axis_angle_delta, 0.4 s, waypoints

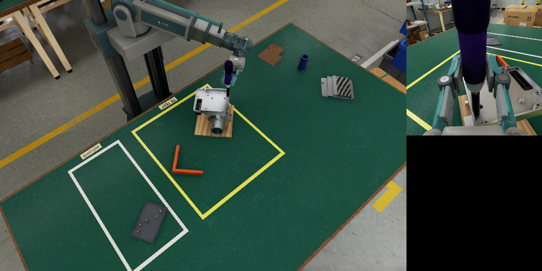R 610 120 221, 51 -86 1, -86 -51 0, 29. Base. Camera 1283 -489 1185, -45 31 -84, 62 78 -5

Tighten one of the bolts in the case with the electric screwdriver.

position: 0.0 0.0 -0.4; rotation: 0.25 0.57 0.78 0.9; gripper: 0.0
base: 0.0 0.0 0.0
